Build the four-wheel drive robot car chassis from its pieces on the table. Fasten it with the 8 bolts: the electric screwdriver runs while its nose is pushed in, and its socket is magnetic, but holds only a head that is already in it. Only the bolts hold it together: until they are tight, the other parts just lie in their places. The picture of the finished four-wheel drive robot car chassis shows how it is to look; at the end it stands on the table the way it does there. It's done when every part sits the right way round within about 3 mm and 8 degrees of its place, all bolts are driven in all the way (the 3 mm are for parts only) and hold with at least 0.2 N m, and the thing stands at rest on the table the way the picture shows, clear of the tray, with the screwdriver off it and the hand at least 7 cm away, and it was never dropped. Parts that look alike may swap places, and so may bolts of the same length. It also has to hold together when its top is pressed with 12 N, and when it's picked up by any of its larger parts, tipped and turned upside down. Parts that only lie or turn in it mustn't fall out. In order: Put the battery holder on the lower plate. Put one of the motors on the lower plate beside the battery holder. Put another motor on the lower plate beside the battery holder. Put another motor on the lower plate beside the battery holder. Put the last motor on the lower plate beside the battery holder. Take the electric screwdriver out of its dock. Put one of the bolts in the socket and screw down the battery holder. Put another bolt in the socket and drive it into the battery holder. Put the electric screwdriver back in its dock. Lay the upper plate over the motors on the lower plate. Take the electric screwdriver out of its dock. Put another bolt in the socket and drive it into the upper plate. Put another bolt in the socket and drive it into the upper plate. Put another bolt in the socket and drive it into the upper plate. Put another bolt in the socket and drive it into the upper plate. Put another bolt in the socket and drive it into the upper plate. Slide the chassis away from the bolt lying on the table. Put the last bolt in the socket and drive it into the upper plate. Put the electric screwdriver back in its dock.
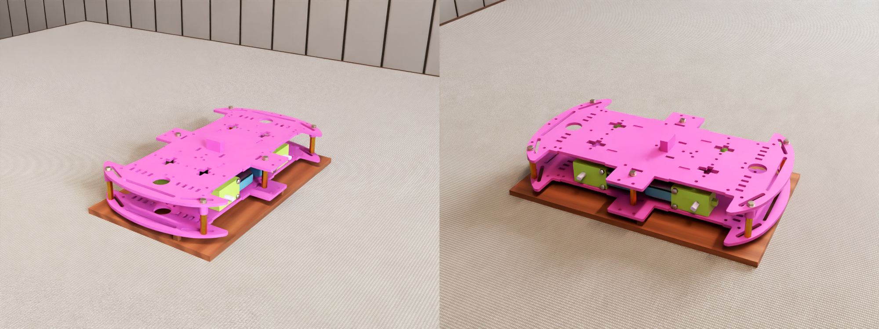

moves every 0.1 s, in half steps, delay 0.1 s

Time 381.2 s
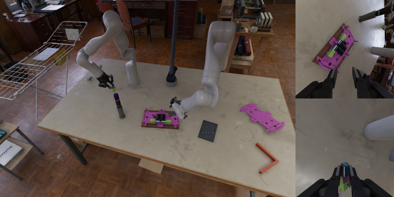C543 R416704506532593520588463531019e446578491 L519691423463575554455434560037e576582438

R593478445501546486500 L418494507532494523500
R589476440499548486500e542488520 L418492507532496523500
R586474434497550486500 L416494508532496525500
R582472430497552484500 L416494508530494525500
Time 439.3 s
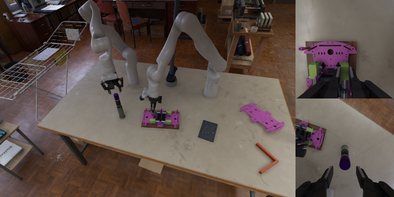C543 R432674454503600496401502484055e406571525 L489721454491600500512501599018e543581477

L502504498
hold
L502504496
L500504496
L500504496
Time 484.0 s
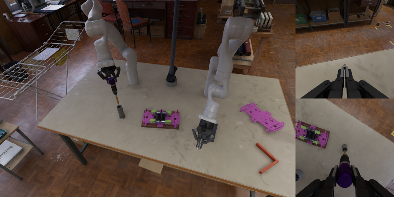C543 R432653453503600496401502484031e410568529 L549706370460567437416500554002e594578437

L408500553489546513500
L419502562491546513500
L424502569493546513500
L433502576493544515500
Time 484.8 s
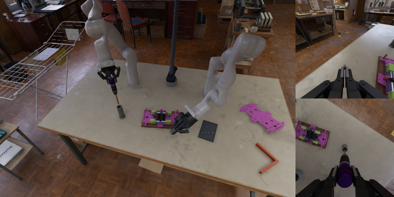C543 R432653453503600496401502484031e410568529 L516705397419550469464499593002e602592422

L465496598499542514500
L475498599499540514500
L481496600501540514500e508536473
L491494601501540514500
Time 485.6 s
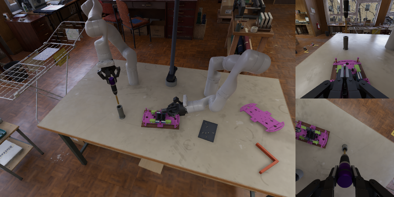C543 R432653453503600496401502484031e410568529 L508702439408532520521498598002e607605411

L523484596505538512500e487516489
L524484586505534510500
L521488572507530507500
L515492553505522506500
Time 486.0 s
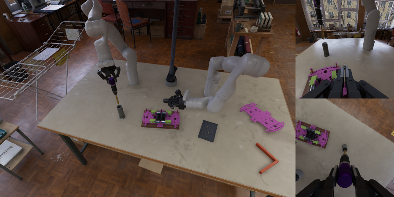C543 R432653453503600496401502484031e410568529 L513699458414524544545499589002e606608409

L511496535502514504500
L506498518
L503500506502504500500
hold
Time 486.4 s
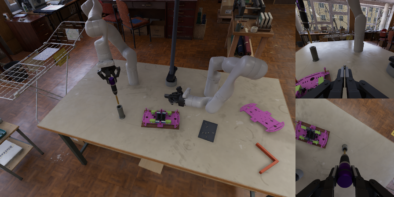C543 R432653453503600496401502484031e410568529 L515697466418521554555499584002e604610408

hold
hold
hold
hold
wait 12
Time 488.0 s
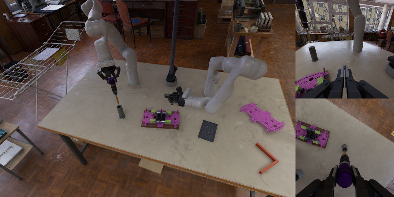C543 R432653453503600496401502484031e410568529 L515697466419520555556498583002e604610408

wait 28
R502498500
R510492501500502500500
R522486502500504500500
R541476504500506500500
R559472507500508500500
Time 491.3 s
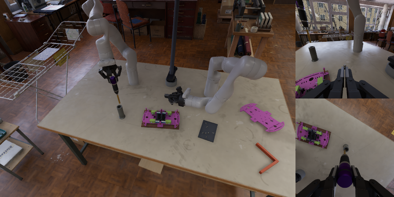C543 R435651454503600496401502486031e412567529 L515697466419520555556498583002e604610408

R579464509500512500500
R591462510500514502500
R600466513500516500500e543490488
R602474515500516500500
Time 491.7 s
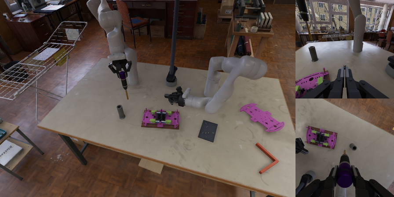C543 R452644456502600496400502495031e420565528 L515697466419520555556498583002e604610408

R602484519500516500500
R604488519500516500500
R604494521500516500500e536500477
R604498523500516498500
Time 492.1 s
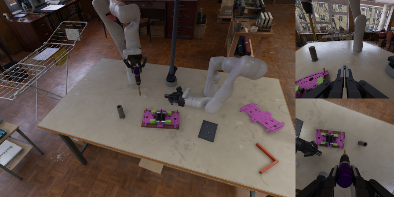C543 R474641459501600496400501508031e429563525 L515697466419520555556498583002e604610408

R603504525500516498500
R601504523500516500500
R601500525500516500500
R597498527500516500500
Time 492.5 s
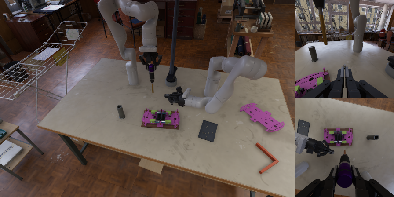C543 R495642465500600496402501520031e438564519 L515697466419520555556498583002e604610408

R583504525500514498500e538508474
R564512518500510498500
R539518510500506498500
R521520506
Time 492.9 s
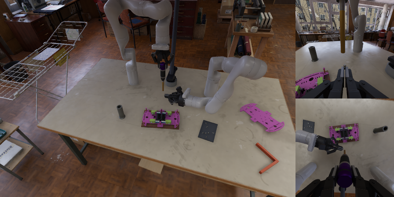C543 R511643469500600496404502529031e446566513 L515697466419520555556498583002e604610408

R504514502
hold
hold
hold
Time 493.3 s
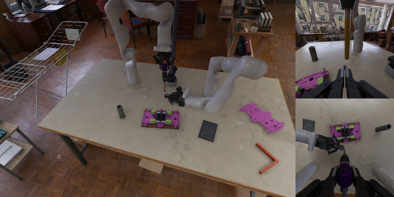C543 R513646470501600496404502529031e447566512 L515697466419520555556498583002e604610408

R500498500
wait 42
R500502498
R501508492
R501514488
R499514492
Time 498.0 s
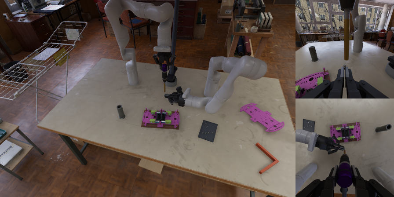C543 R513647469501600496404502529031e448566511 L515697466419520555556498583002e604610408

R500510498
R500510500
R500508500498494500500
R500504500500480500500
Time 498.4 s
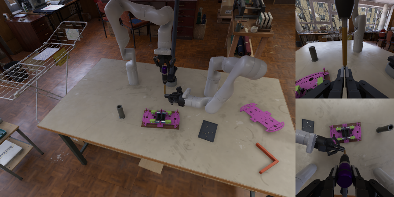C543 R513650468501600496404502529031e448567510 L515697466419520555556498583002e604610408

R500500500500466500500e492508483
R500500498500462500500
R502500500500462500500
R502502498500462500500
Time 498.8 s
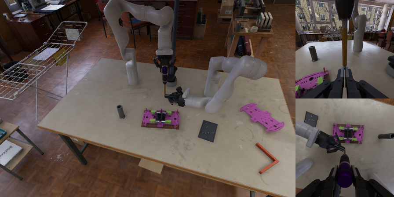C543 R513650468502600496400502509031e446568508 L515698466419521555556498583002e604610408

R502502500500462500500
R502502500500464500500
R500500500500464500500
R500500500500462498500
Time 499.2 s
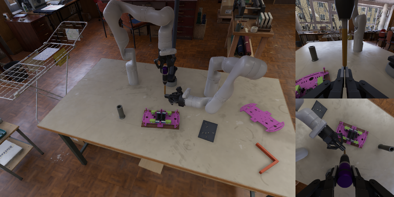C543 R513650468502600497402502481031e445569505 L515698466419521555556498583002e604610408

R500500500500462498500e488510483
R502502498500462500500
R502502498500462500500
R502502498500462498500
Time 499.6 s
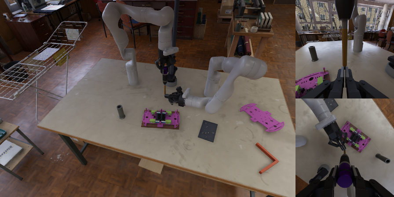C543 R514650468503600498411502455031e444571502 L515698466419521555556498583002e604610408

R502500500498462498500
R502500500498462498500
R502500500498464498500
R500502498500464498500e490512481
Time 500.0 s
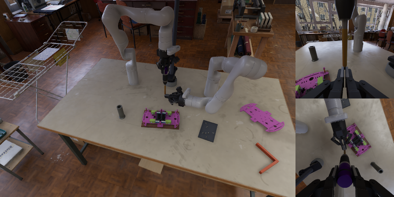C543 R514650467504600499427502432031e443573499 L515698466419521555556498583002e604610408

R502502500500472498500
R500502498500490498500
R500500500498506498500
R500502500498512500500
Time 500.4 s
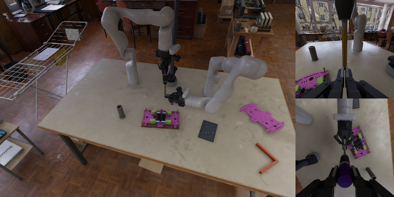C543 R514650467504600500441503419031e442575496 L515698466419521555556498583002e604610408

R502502500498510500500
R502502500
hold
hold
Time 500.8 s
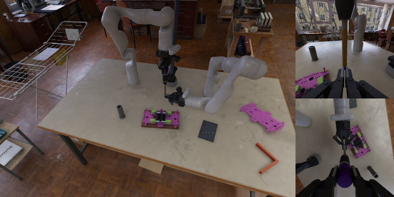C543 R514650467504600500436502423031e442574497 L515698466419521555556498583002e604610408

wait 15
R500500500
R498492500
R496482502
R496474502
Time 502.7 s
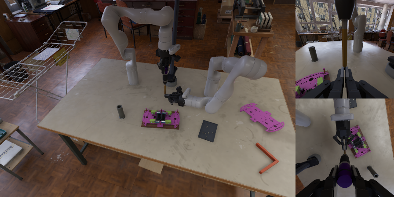C543 R514649468504600499436502423031e442574497 L515697467419520555556498583002e604610408

R496472504 L500502498
R496482502
R500492502
hold
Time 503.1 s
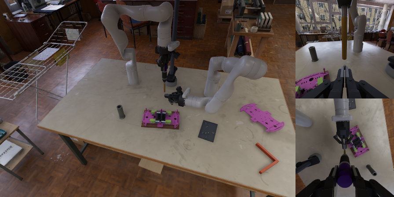C543 R513645468504600499436502423031e442573500 L515697466419520555556498583002e604610408

hold
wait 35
R502502498
R504512498
R504518498
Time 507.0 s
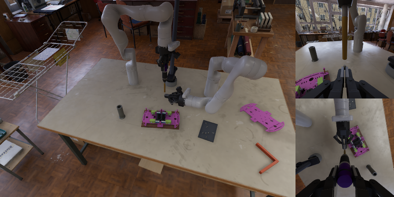C543 R514646468504600499436502423031e442573500 L515697466419520555556498583002e604610408

R502516498
R500512498e495506490
R500512500
R500510500500508500500
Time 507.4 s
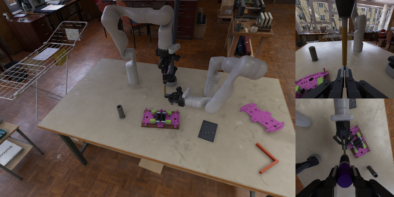C543 R514649467504600499436502423031e442574498 L515697466419520555556498583002e604610408

R500504502500522500500
R500502500500532500500
R500502500500536500500
R500502500500538500500
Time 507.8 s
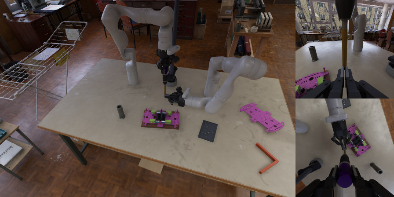C543 R514650468504600498424502435031e443573499 L515698466419521555556498583002e604610408

R500500500500538498500
R500502498500538498500
R500502498500538500500e503494510
R502502500500538500500
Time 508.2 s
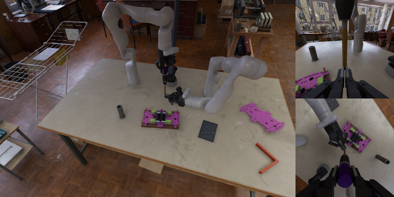C543 R514650468503600497409502459031e444571503 L515698466419521555556498583002e604610408

R500500500500538500500
R502500500500538500500
R500502498500538498500
R500502500500538498500
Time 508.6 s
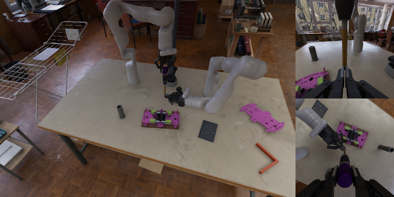C543 R513650468502600497401501486031e446569505 L515698466419521555556498583002e604610408

R502502500498538498500
R502498500498536500500
R500498500500536500500e503496508
R498500498500538498500
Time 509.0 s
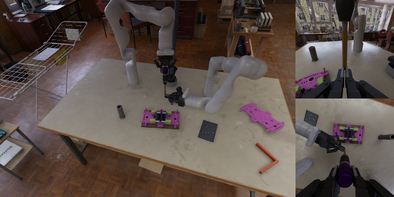C543 R513650468501600496401501513031e448568508 L515697466419520555556498583002e604610408

R500500500500538498500
R502500500500528500500
R502500500500510500500
R502500500500494498500
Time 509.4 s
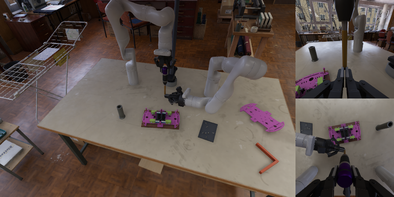C543 R513650468499600496407501536031e448567510 L515697466419520555556498583002e604610408

R500500500500488498500
R502500500500490498500
hold
R500502500500498498500
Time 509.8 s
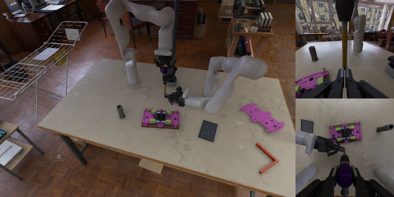C543 R513650468500600496405501530031e448567510 L515697466419521555556498583002e604610408

R500500500
R500500500
hold
hold
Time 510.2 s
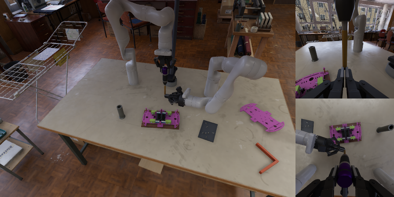C543 R513651468500600496404501529031e448567510 L515698466419521555556498583002e604610408

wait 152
L500500500500500500507
hold
hold
hold
hold
hold
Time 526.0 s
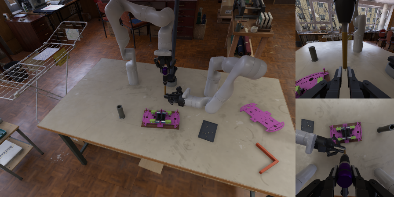C543 R513651468501600496404502529031e448567510 L515697466419521555556498583013e604610408

L500500500
R500494500 L504498498
R500490500 L509496493
R500488500 L519496486
R500488500 L526494480
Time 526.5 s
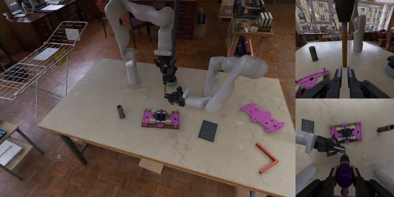C543 R513650468501600496404502529031e448567510 L516697466419521555556498583013e604609409

R497496492 L523494468500496500500
R492508483 L514498455498490498500
R485526467 L494504436497482494500
R478536452e487518465 L472508418497474492500
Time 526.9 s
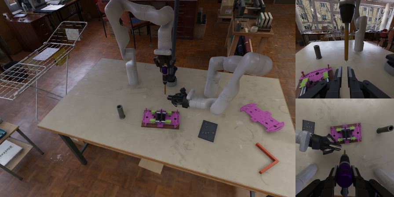C543 R513650466501600495404502529031e448567509 L520696459417522552553498585013e609606410

R470548434 L461510403497468492500
R465556423 L458512397495466490500
R467562423 L464510393495464488500
R470562430 L470510390497462488500
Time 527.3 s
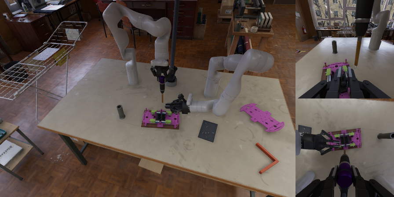C543 R507660453501600496404502529031e445572500 L513698440410528533534497594013e610604412

R480560452 L480506387497460488500
R490558475e491520471 L490504386497460488500
R499548494 L498500386497460488500
R502534500 L504502385499460488500
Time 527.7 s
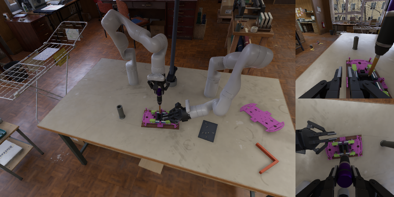C543 R502673443501600496404502529031e443578492 L509700416407536508507498600013e609599415

R500518500 L510500387501460488500e482470524
L520500386501458486500
L528502389503458486500
L536502390503458488500
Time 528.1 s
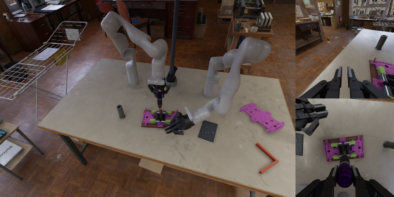C543 R502678443501600496404502529031e443579490 L511700392412544482479498598013e606594420

L541502398503456488500
R502498500 L547500403505456488500
L556500411507456487500
L564500414507456487500
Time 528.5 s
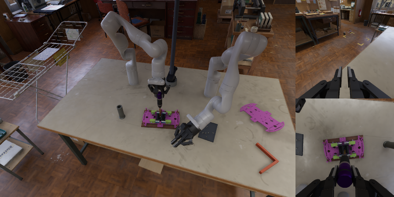C543 R502678443501600496404502529031e443579490 L519701370425552459450498587013e603589424

L570502425509454487500
L576500431509454487500
L579500443509454489500
L586502452511452489500
